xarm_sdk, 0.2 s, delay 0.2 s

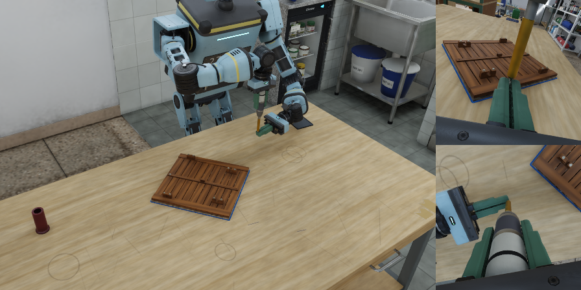R 446 -70 269, 2 -1 -100, 2 -100 1, 31. L 449 -60 128, 5 -99 -16, -100 -5 0, 2. Base. Camera 1628 -1096 1143, -67 47 -57, 56 83 3
right.set_servo_cartesian([446.5, -70.2, 269.5, 179.7, -1.0, 1.0])
right.set_gripper_position(242)
left.set_servo_cartesian([449.0, -60.4, 128.0, -179.5, -81.0, -87.7])
left.set_gripper_position(14)
base.move(0.0, 0.0, 0.0)

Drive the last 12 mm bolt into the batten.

right.set_servo_cartesian([447.8, -71.1, 268.3, 180.1, -0.5, 1.1])
right.set_gripper_position(11)
left.set_servo_cartesian([449.4, -61.0, 129.1, -179.5, -81.3, -87.6])
left.set_gripper_position(0)
base.move(0.1, -0.1, 0.0)
